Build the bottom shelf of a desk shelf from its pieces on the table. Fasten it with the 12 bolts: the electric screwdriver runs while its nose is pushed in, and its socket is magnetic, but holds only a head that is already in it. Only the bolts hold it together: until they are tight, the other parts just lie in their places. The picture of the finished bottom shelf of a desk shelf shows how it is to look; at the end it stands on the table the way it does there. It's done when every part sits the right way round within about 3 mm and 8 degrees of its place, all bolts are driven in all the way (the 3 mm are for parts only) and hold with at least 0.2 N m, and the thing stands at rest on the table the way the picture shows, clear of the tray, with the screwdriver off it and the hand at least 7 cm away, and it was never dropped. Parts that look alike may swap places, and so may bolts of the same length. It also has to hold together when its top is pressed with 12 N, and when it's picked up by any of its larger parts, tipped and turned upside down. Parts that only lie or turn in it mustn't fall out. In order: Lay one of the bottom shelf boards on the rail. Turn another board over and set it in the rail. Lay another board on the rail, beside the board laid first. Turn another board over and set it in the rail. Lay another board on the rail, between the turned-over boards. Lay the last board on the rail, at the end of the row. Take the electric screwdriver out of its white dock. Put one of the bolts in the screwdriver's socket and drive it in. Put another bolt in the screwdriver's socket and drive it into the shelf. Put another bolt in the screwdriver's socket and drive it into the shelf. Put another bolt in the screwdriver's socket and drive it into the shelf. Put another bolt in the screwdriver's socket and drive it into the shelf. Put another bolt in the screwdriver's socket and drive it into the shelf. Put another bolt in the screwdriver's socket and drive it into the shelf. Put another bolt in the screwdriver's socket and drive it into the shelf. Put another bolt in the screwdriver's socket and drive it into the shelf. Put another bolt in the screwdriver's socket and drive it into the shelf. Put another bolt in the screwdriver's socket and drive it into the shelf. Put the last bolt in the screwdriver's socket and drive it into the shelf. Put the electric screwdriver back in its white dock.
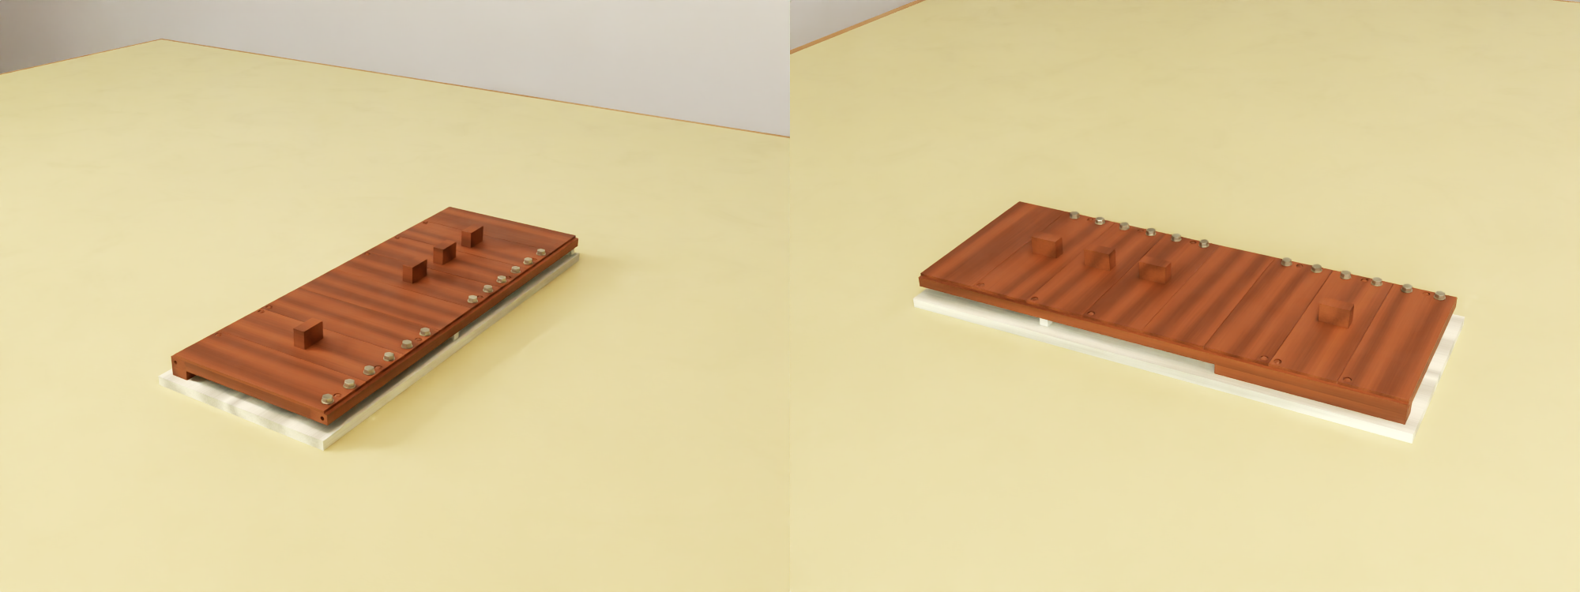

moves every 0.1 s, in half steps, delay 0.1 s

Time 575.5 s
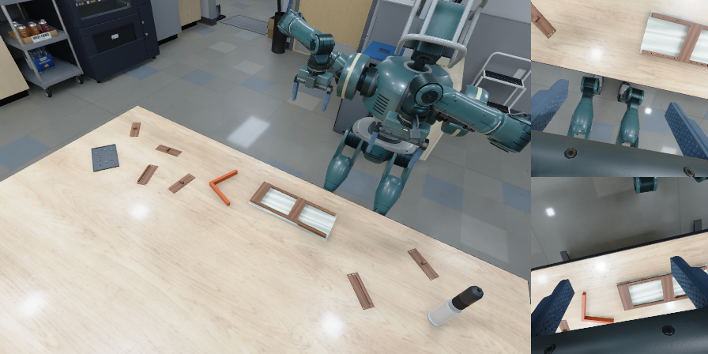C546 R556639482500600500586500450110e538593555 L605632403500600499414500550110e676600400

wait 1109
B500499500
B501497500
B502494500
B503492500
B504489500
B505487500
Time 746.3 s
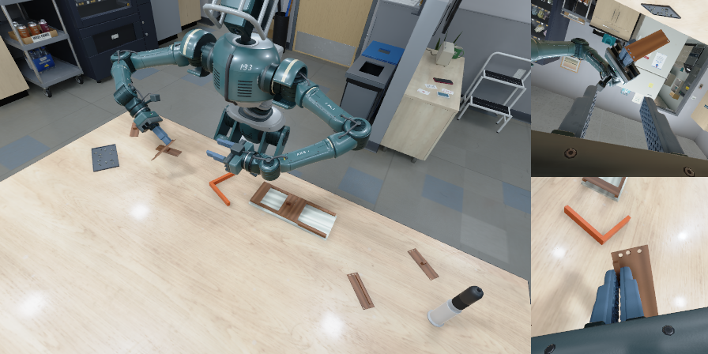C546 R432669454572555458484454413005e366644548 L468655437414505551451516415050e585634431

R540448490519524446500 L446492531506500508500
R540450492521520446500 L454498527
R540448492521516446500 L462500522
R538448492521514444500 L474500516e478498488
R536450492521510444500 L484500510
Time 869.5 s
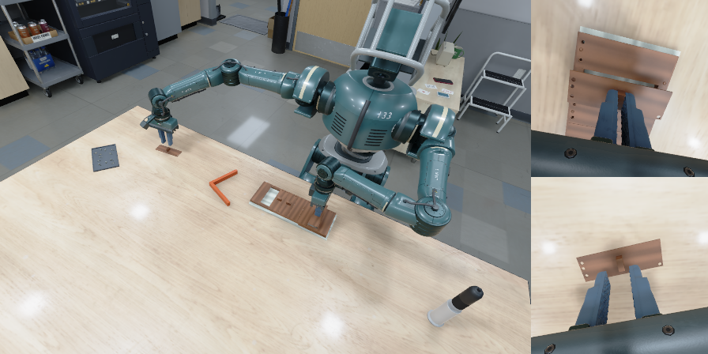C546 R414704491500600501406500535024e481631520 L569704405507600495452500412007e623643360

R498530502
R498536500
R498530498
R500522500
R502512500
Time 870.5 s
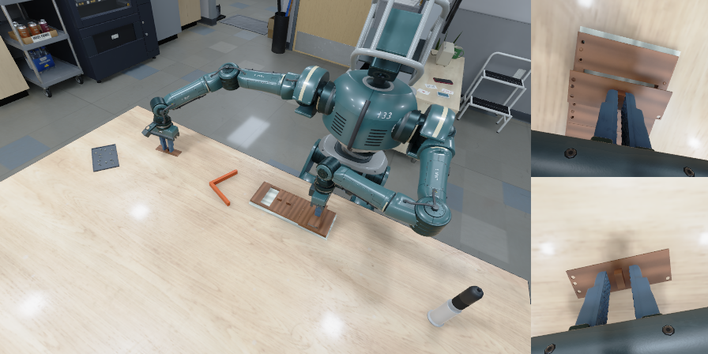C546 R414713491500600501406500535024e480634517 L569704405507600495452500412007e623643360

hold
hold
hold
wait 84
R500498500
R500488500 L500504500
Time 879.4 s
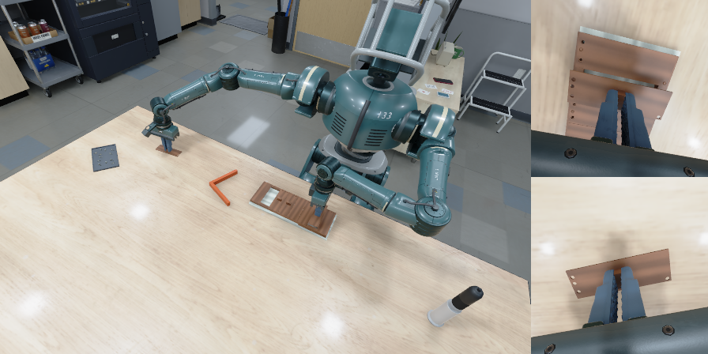C546 R414713491500600501406500535007e480634517 L569704405507600495452500412007e623643360

R498476500 L500506500
R500466500 L502510500
R502464500 L500512498
R502478500 L500514498
L500512498
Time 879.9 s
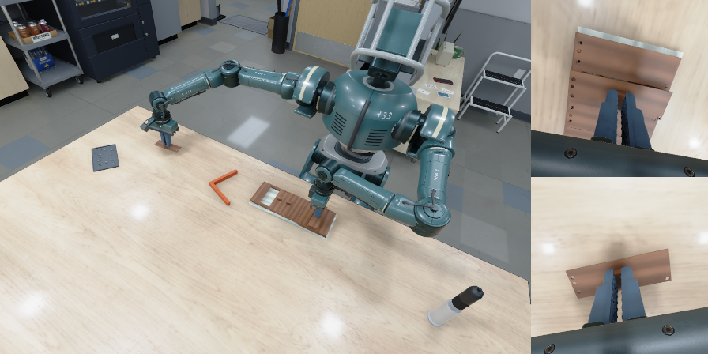C546 R414705492500600500406500535007e481632520 L569706405507600495452500412007e623645361

L500510500
R500500500
L500502502502500500500
L500504504502502502500
L500504504504502504500
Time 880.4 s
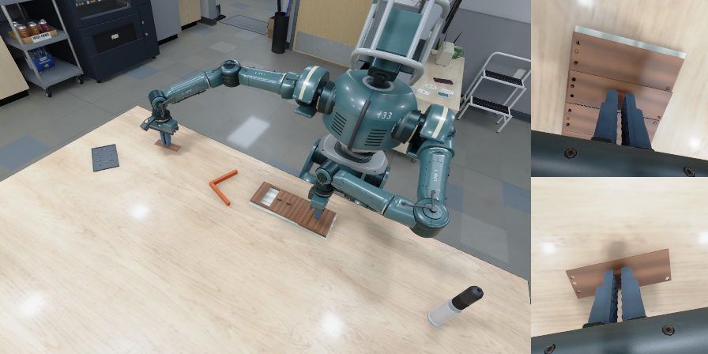C546 R414705491500600501406500535007e481632520 L569708405506600496452499412007e624645361

L500504502504500504500
L500502500504500506500
L500504500504500508500
L500504498504500506500
L500502500502500504515
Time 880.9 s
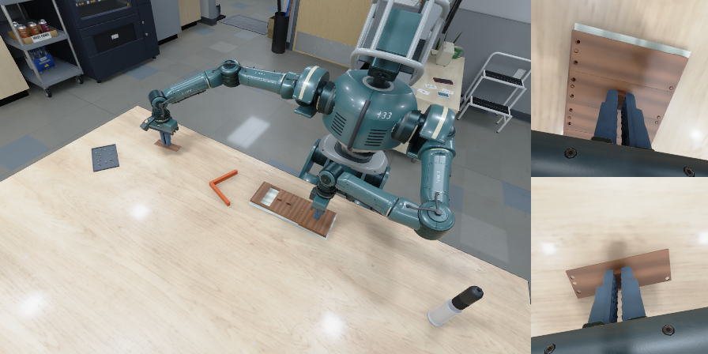C546 R414705492500600501406500535007e481632520 L569708406501600499452500412007e627646360

hold
hold
hold
hold
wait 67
R506498498500498500500 L500492500
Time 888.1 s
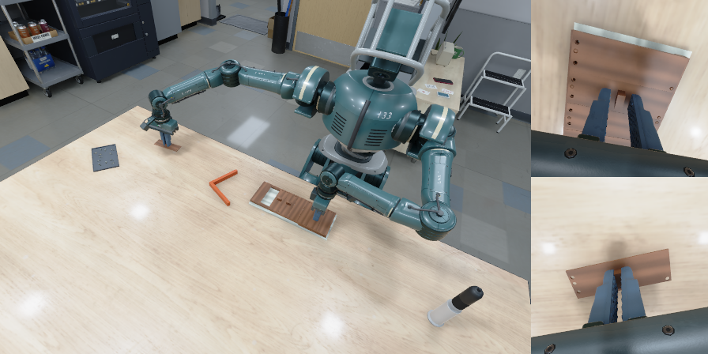C546 R414705492500600501406500535007e481632520 L569708406500600500452500412022e628647359

R514496492500494500500 L500478500500500500534
R532494484500488500500 L506458494
R552490475500482498500 L514442484500498500500
R568484465498476498500 L532440464
R577482455498472498500 L551452443500496498500
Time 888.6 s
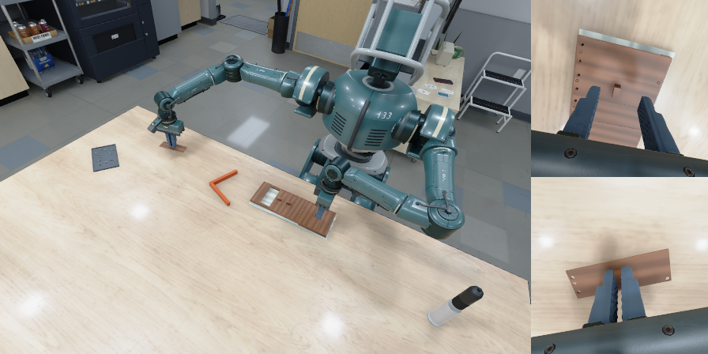C546 R424703486500600500403500522007e485628527 L572697402500600500453499412053e633640357

R585482451498468498500 L563462431500494498500
R587482451498468496500 L567464431500494500500
R587482451498468496500 L565464431500494500500
R585482451498468498500 L563468431500494500500
R585486451498468498500 L563470431500496498500
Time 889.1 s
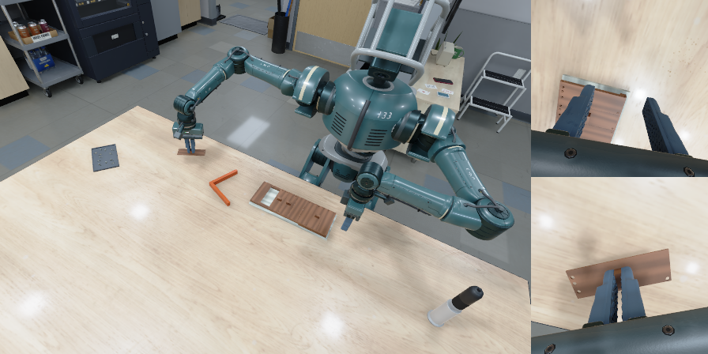C546 R445699474502600499400502495007e488624532 L588688385500600500457500410056e654635354

R587488451498468496500 L561468431500496498500
R589490451498468496500 L561466431500494500500
R585492451498468498500 L561466433500494500500
R585494451498468498500 L563468433500494498500
R587496451498468498500 L563468433500494498500
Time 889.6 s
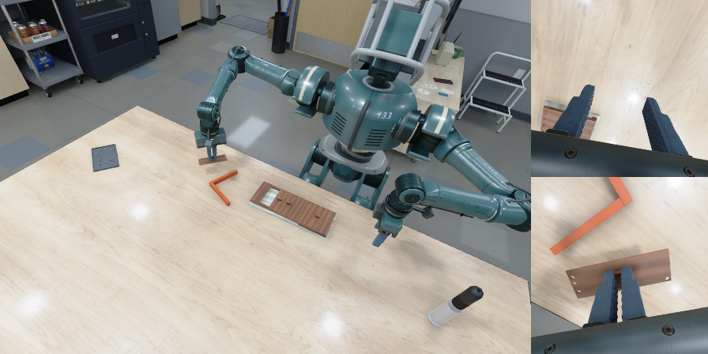C546 R471696459503600499407503462007e488624531 L607678364500600500462500407056e681629360

R589496451498468498500 L563468433500494500500
R589496453498468498500 L563466433498494500500e554482529
R589498451498468498500e478528460 L565466433
R589504449496468500500 L567466431500496498500
R589506447496468500500 L567468429500494500500
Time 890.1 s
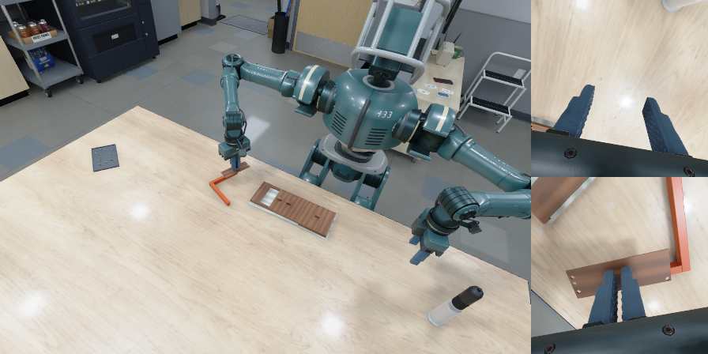C546 R493695447505600498421503439007e483628524 L623670348500600500466500406056e693626366

R589504447498468498500e473534426 L565466429500494500500
R587506449498470498500 L565466433500494498500
R585506451496468500500 L565464433498494498500
R579508457496470498500 L561468439498494500500
R570512461498474498500 L553472445
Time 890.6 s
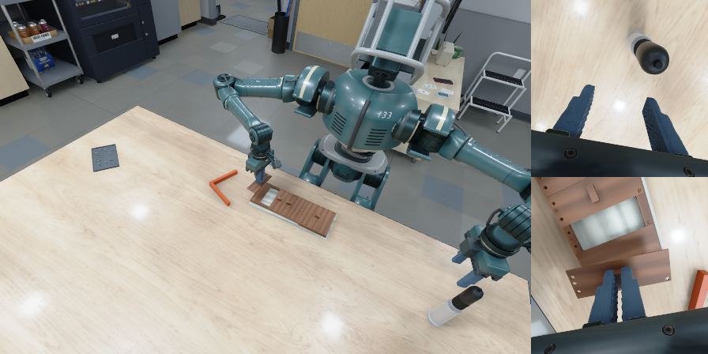C546 R519697432506600496445500416007e477641499 L642659327500600500472500404056e700625370

R548522473498482500500 L539480456500498500500
R524528486 L524488472500498498500
R508526496498498498500 L512494486498498498500
R502520498
R500510500
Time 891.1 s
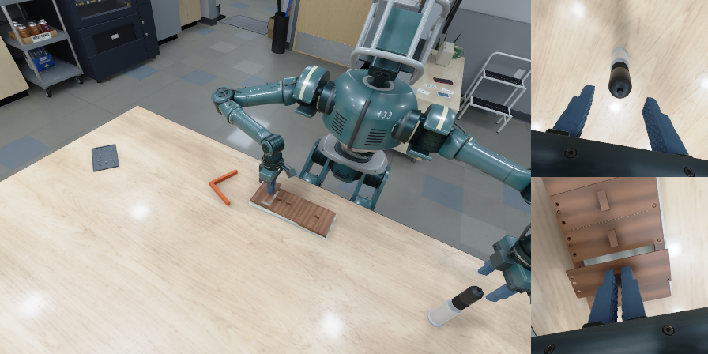C546 R526703428507600496452500412007e477647492 L648656320500600500474500404056e699624370

hold
hold
R498500500
L500500500
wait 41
R502504498
R502508498
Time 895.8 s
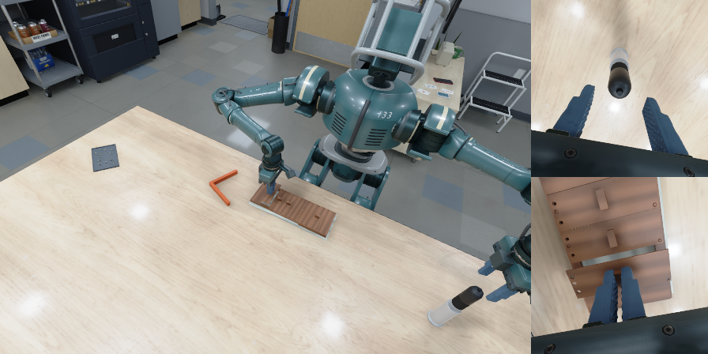C546 R526703428507600496452500412007e477647492 L648656320501600499474500404056e699624370

R502512498
R502514500e498500494
R500514500 Le500494502
R500510498
R500506500
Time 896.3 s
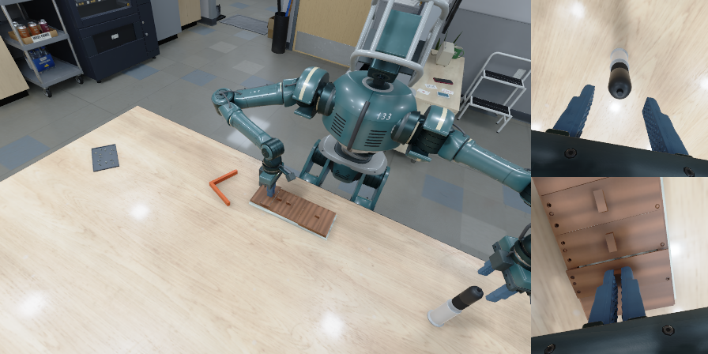C546 R526707428507600496452500412007e477648491 L648656320501600500474500404056e699623370

R500506500
R500504500502500502500
R500502502
R498502502502500504500
R498502500504500506500
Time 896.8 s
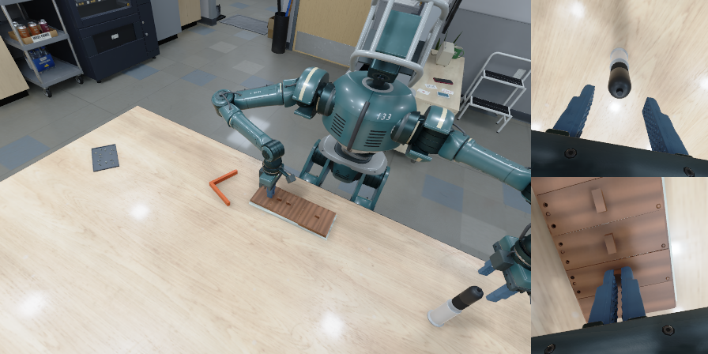C546 R526708428506600497452500412007e477648490 L648656320501600500474500404056e699623370

R498502500504500508500
R500502500504500508500
R500502500504500506500
R500502500502500504515
hold
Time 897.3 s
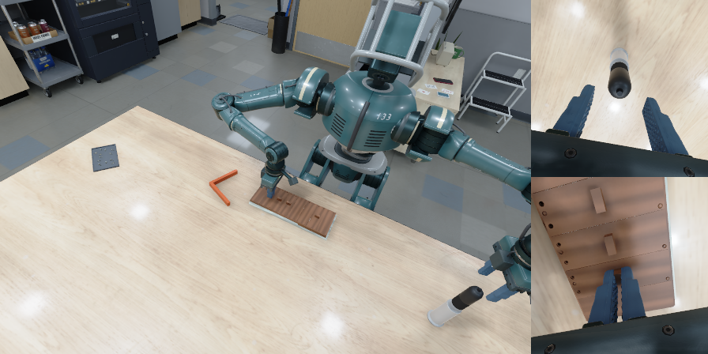C546 R526708428500600500453500412007e478649486 L648656320501600500474500404056e699623370

hold
hold
hold
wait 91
R500498500
R500488500 L500506500
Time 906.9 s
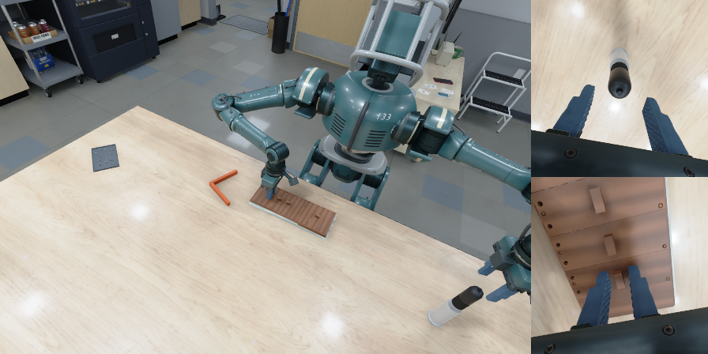C546 R526708428499600500453500412022e478649486 L648656320501600499474500404056e699623370

R500472500 L498516500
R500458500 L498532500
R502450500 L500544500
R502464498 L498556500
R502486500 L498564502
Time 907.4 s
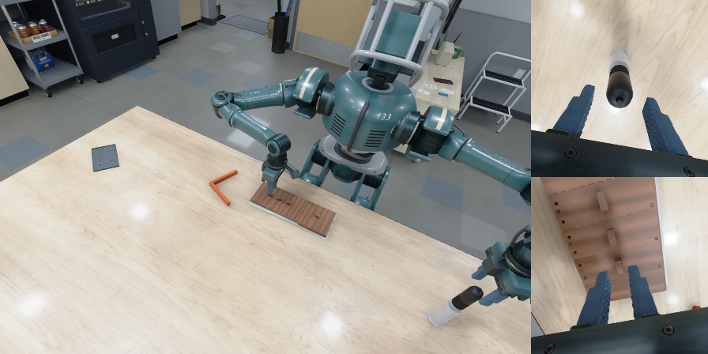C546 R526698428499600500453499412022e477646485 L648666320501600499474500404056e700626371

L498560502
L500550498
L500540498
L500532500
L500522502
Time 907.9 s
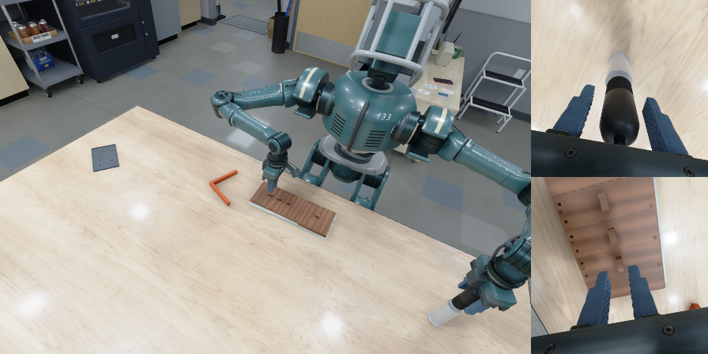C546 R526698428499600500453500412022e477646485 L648678320501600500474500404056e701629372

L500512500
hold
L500502500
L500500500500500500460
L500500500500500500460
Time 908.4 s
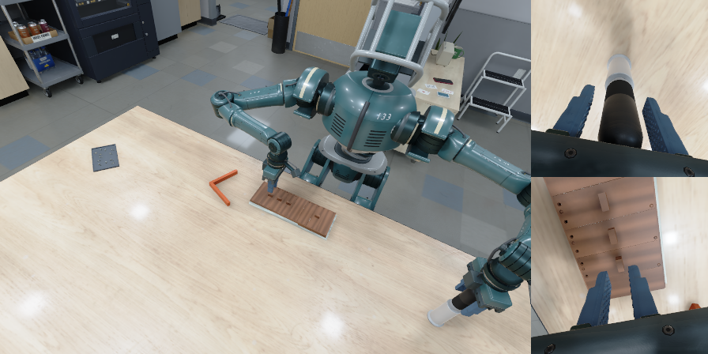C546 R526698428499600500453500412022e477646485 L648680320501600499474500404056e702629372

L500500500500500500460
L500500500500500500460
L500500500500500500466
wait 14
L502496500
L502490500
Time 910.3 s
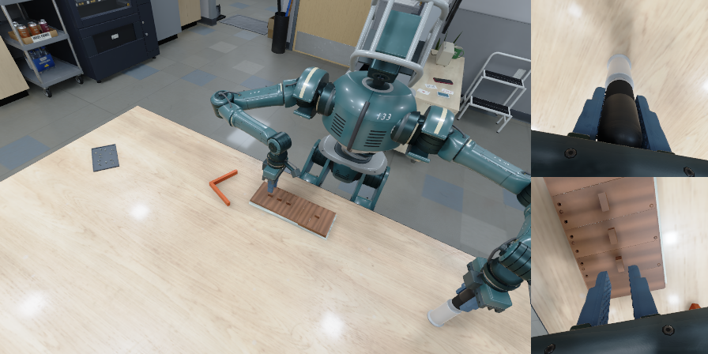C546 R526698428499600500453500412022e477646485 L648680320501600499474500404033e702629372

L500472500
L498454500
L498434500
L500422500
L498418500
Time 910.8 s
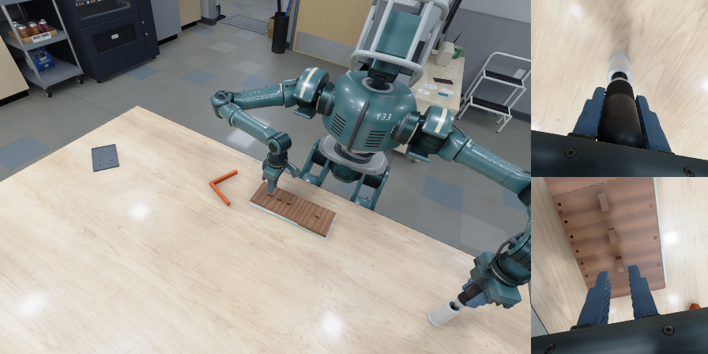C546 R526698428499600500453500412022e477646485 L648669320500600500474500404033e701627371

L498418502
L502422504e490474494
L508428510
L516456524
L522484536
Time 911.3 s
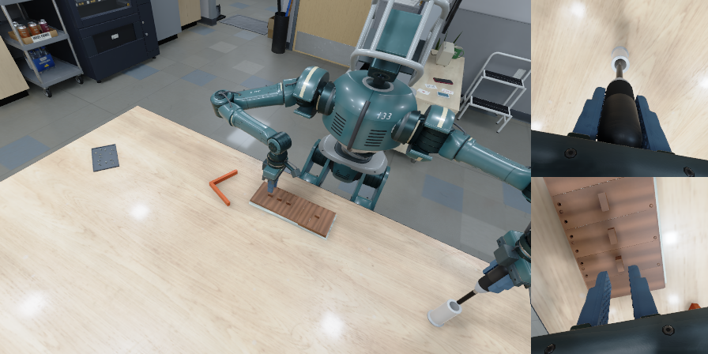C546 R526698428499600500453500412022e477645485 L649649322500600499474499404033e700622371

L516496528
L506498512
hold
hold
R500500500
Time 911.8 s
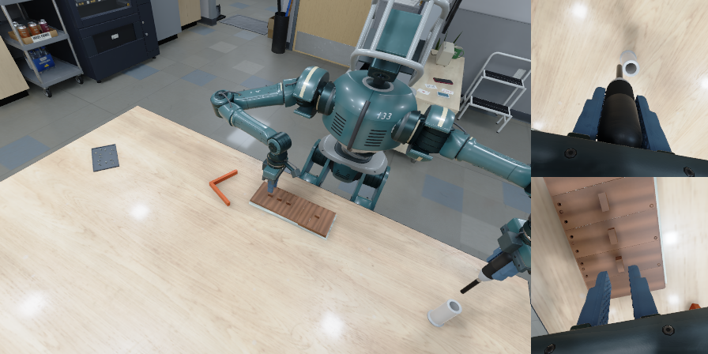C546 R526698428499600500453500412022e477645485 L651648327500600500474500404033e702622373

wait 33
B500499500
B500497500
B500495500
B499492500
B499489500
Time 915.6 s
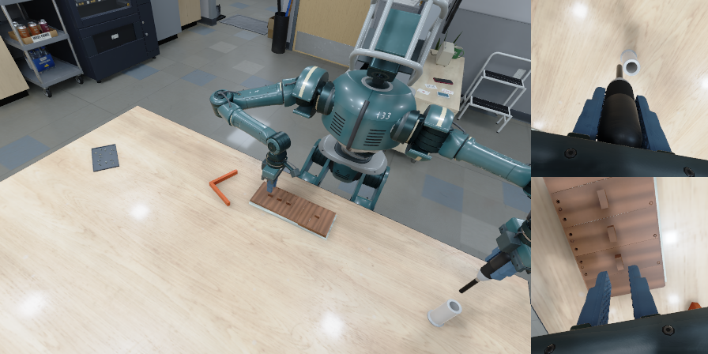C546 R525698428499600500453500412022e475645486 L650648327500600500474500404033e701622374

B499487500
B500485500
B499483500
B499480500
B499478500
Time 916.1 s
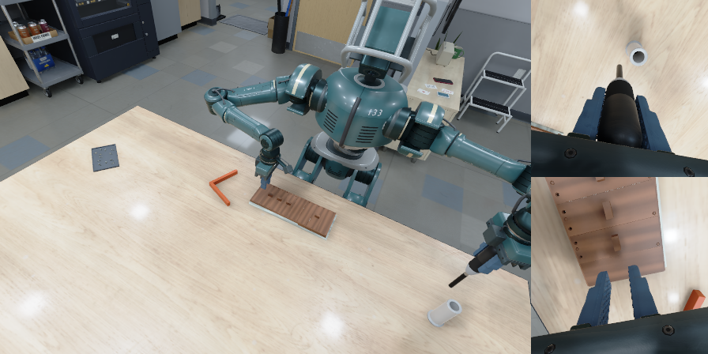C546 R518698433499600500453500412022e468645491 L643648332500600500474500404033e693622379

B499476500
B499474500
B498472500
B498471500
B498469500
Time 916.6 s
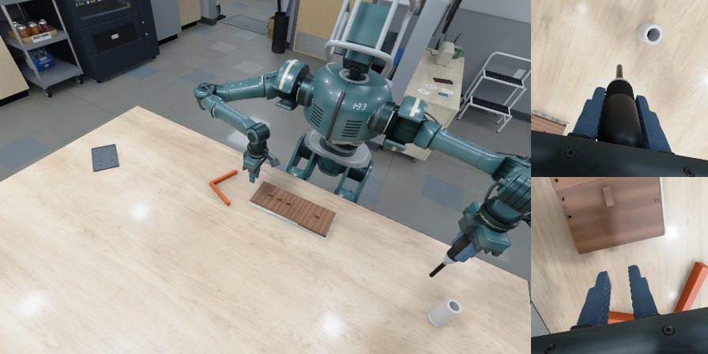C546 R508698440499600500453500412022e458645497 L633648339500600500474500404033e684622385

B499468500
B499466500
B498465500
B498464500
B498463500
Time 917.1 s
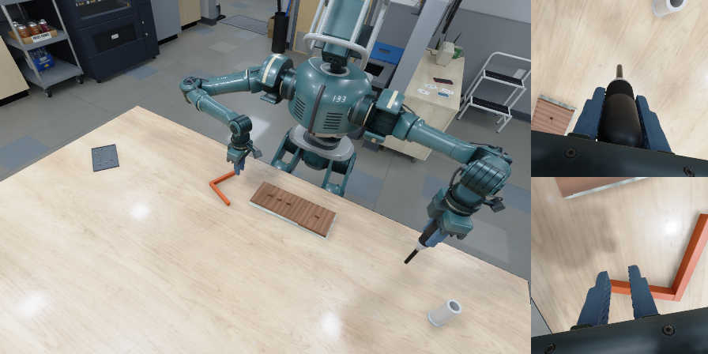C546 R491698451499600500453500412022e440645509 L616648350500600500474500404033e665622397

B498462500
B498461499
B498461499
B498460500
B498460500
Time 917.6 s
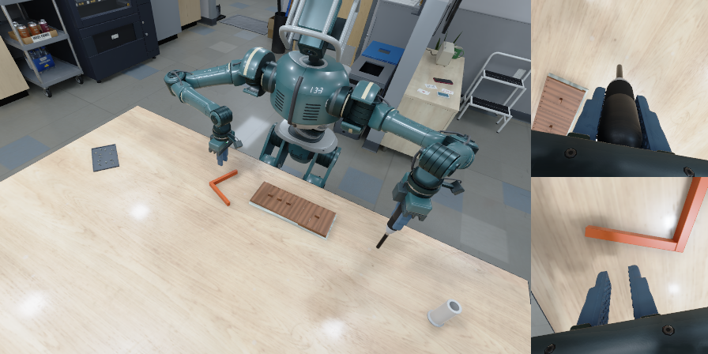C546 R473698463499600500452500412022e422645521 L598648361500600500473500404033e647622409

B498460500
B498460500
B498460500
B498460500
B498461500
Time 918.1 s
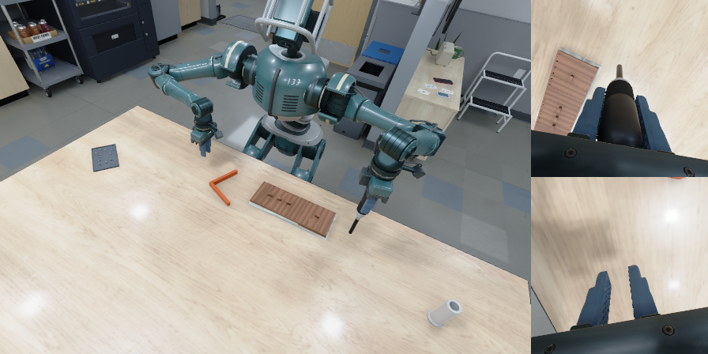C546 R455698475499600500452500412022e404645533 L580648373500600500473500404033e629622421

B498462500
B498463500
B498464500
B498465500
B498467500
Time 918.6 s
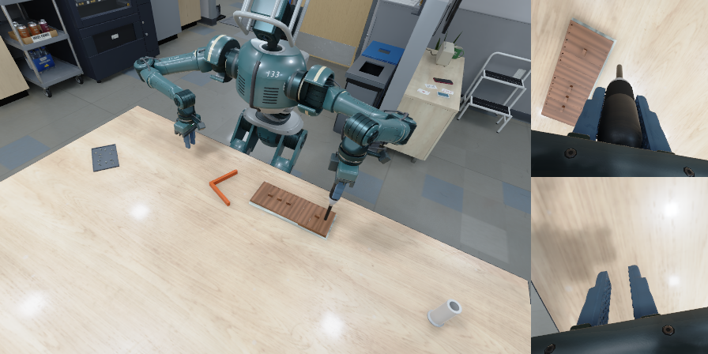C546 R438698486499600500452500412022e387645544 L563648385501600500473500404033e612622432

B498468500
B498469500
B499470500
B499472500
B499474500
